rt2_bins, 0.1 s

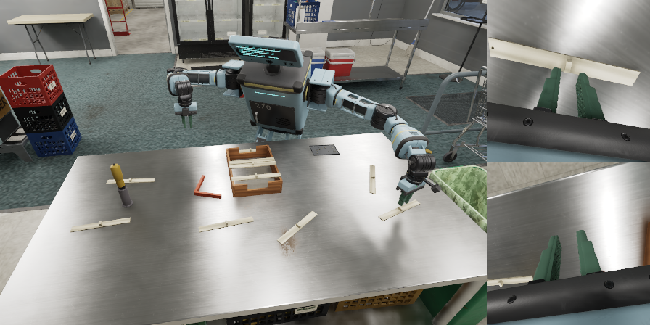R 411 -371 941, 0 -1 -100, -50 86 -1, 22. L 459 713 816, 0 0 -100, 74 -67 0, 22. Base. Camera 1532 400 1681, -74 -30 -60, -37 93 0

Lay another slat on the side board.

0 128 128 128 128 128 128 205 128 128 119 128 128 128 205 128 128 128
